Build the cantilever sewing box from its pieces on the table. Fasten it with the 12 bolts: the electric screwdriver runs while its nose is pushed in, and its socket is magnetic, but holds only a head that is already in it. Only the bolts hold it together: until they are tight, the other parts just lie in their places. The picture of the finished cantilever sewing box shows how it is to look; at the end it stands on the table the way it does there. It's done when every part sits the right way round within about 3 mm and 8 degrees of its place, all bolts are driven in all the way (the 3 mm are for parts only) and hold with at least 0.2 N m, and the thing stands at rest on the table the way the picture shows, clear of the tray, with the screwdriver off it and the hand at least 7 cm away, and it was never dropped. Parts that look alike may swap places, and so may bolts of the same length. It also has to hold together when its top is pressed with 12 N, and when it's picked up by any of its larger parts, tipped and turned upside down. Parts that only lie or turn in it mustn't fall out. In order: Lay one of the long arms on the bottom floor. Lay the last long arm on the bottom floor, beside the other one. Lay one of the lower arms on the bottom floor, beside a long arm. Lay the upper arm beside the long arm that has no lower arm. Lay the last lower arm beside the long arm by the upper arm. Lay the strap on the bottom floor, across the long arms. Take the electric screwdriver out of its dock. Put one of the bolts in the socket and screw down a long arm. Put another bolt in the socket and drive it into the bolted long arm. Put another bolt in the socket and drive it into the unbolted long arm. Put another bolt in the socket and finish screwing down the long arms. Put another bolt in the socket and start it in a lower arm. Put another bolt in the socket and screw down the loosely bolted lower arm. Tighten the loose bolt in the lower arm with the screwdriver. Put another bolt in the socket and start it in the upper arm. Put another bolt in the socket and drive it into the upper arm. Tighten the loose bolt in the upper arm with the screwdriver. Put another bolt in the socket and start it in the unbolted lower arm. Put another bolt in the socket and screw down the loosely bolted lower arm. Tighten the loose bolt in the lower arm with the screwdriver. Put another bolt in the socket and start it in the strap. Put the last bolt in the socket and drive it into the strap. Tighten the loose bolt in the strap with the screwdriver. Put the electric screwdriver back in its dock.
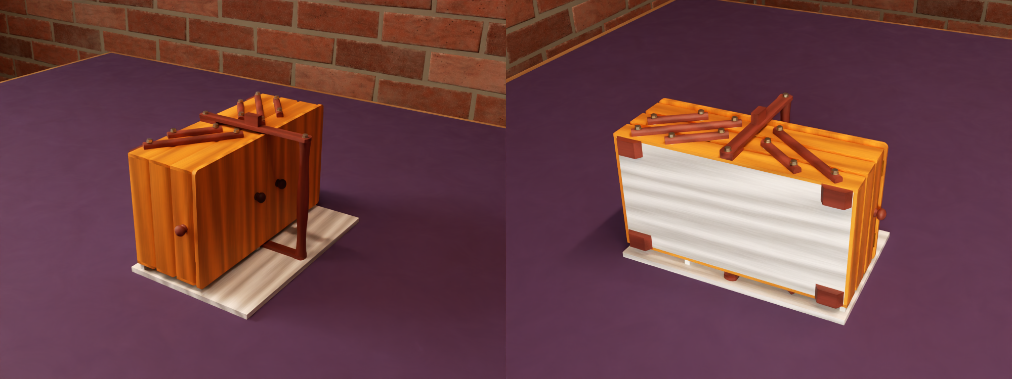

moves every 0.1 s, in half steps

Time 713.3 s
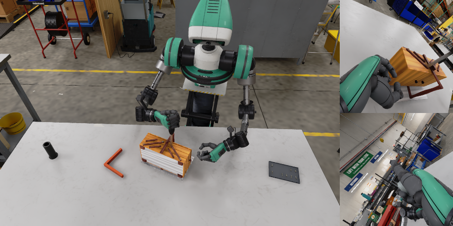C543 R515670436596480521519489402000t568595579i522533571m505530561r489528558l473537569e467720526 L536731427417537543539483590004t518466606i518439607m506456574r490460566l479461559e617735503

R500494500 L568502458494472483500t501492496i501508496m500500497r500500497l501500497
R500490500 L578508452494464478500t501489495i502510495m500500497r500500497l501500497
R500486500 L582512450494460475500t501489495i502510495m500500497r500500497l501499498
R501484502 L583512451493458474500t501490495i501509496m500500497r500500497l500499498e526500512
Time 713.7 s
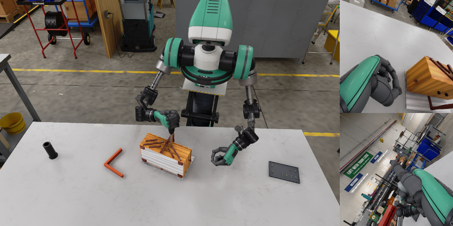C543 R515669435596479521519490402000t568595579i522533571m505530561r489528558l473537569e467720525 L551733417416550521514482597000t518459603i520447604m506456570r490460563l479461556e625735505

R503480505 L584510457493458474500t501493497i501506498m500500497r500500497l500500498
R506478506 L587512463496460474500t501492496i500507497m500500497r500500497l500500498
R526472512500496500500 L592510467499462475500t502486492i500511494m500500497r500499497l500499498
R554472523500490500500e501498497 L595512472501462476500t504481487i502517489m500500497r500499497l500499498
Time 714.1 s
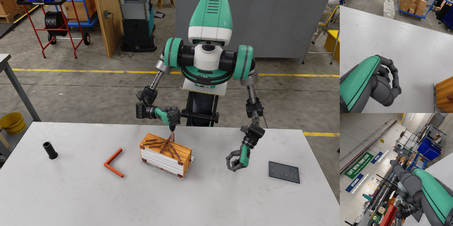C543 R517664436595478521520490402000t568595579i522533571m505530561r489528558l473537569e467719525 L570735408424565496483485597000t518458604i521448605m506456566r490459559l479460553e630735507

R578470534500488500500 L598510480502464477500t504480486i503518487
R586470541500486500500 L599510486504466479500t505479485i504519486m500499498r500499498l500499499
R590470543500486500500 L598510491505468478500l500499499
R590468543500486500500 L598510491505466478500t505478484i505520485m500499499r500499499
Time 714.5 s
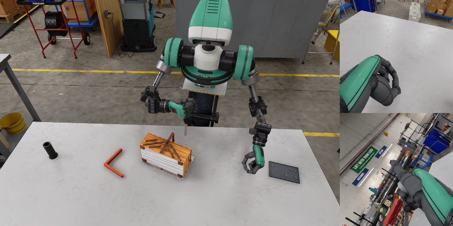C543 R534658445593477530529490405000t568595579i522533571m505530561r489528558l473537569e469719523 L591738404438576481457488589000t517457605i519448606m506455563r490458557l478458551e635734509

R585470539500486500500 L598510496506466480500r500499499
R579472536499486503500 L599512500508466479500t505478483
R559482527499490503500 L597514508511468479500i505521484
R534492517 L597516516512468481500
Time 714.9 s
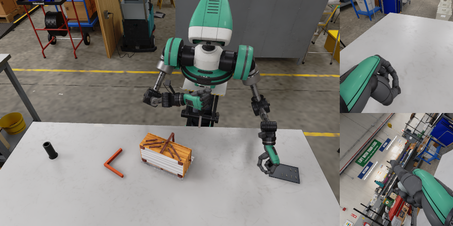C543 R550653452589478539538490408000t568595579i522533571m505530561r489528558l473537569e473718519 L612741403456585472435491576000t516457606i519448607m506455563r490457556l478458551e640732511

R513502506500498500500 L595518524513466483500t505477482i505521483
L592516528513466483500
R501500502 L593518532516468483500
L592522535516468483500e525490513
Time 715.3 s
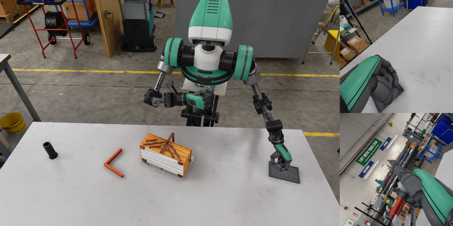C543 R551653453589477540539490408000t568595579i522533571m505530561r489528558l473537569e474719519 L633744408473592472419494558000t517457606i519448607m506455563r490457556l478458551e644732514

L592522535517466485500
L590520536517468485500
L582522534515470486500
L569526528512474488500
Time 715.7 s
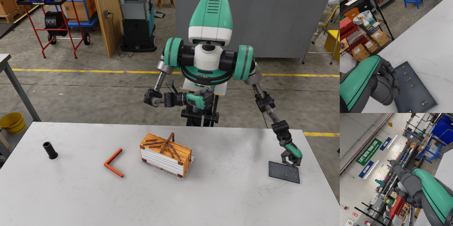C543 R552653453589477540539490408000t568595579i522533571m505530561r489528558l473537569e474719520 L650748415487596477408497540000t517457606i519448607m506455563r490457556l478458551e648730516

L547528518508484490500
L521530508
L504522502
L500510500500500500500
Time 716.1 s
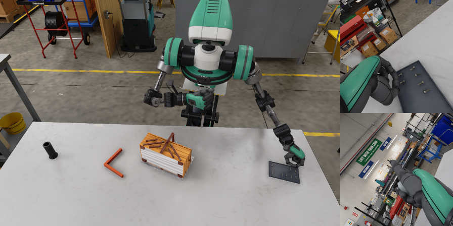C543 R552653453589477540539490408000t568595579i522533571m505530561r489528558l473537569e474719520 L658755418494598480405500531000t516457606i519448607m506455563r490457556l478458551e648730518

hold
hold
hold
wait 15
L500508500500498500500
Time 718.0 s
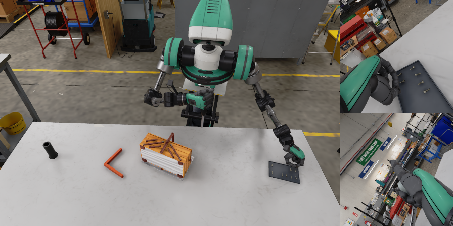C543 R551653453589477540539490408000t568595579i522533571m505530561r489528558l473537569e474719520 L658755418494598480405500530000t516457606i519448607m506455563r490457556l478458551e648730518

L499516498500496500500
L496520498498494501500
L496520498
L497518499500498500500
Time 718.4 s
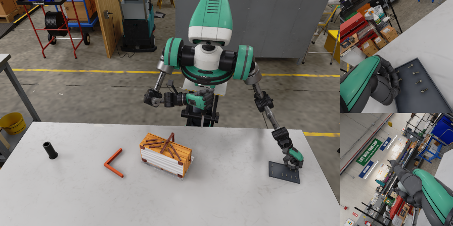C543 R551653453589477540539490408000t568595579i522533571m505530561r489528558l473537569e474719520 L658759418494598480404500527000t516457606i519448607m506455563r490457556l478458551e646731518

L500514500
L501506497500506500500
L500500496500516500500e517492508
L499500494500526500500
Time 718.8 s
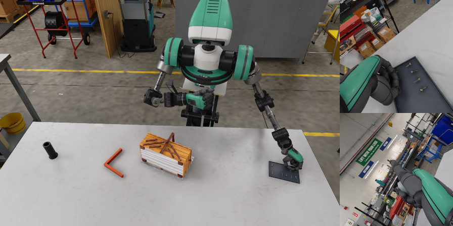C543 R551653453589477540539490408000t568595579i522533571m505530561r489528558l473537569e474719520 L657760417493598480406500534000t516457606i519448607m506455563r490457556l478458551e647731518

L500500493500532500500
L500500493500536500500
L499502494500538500500
L497502495500538500500
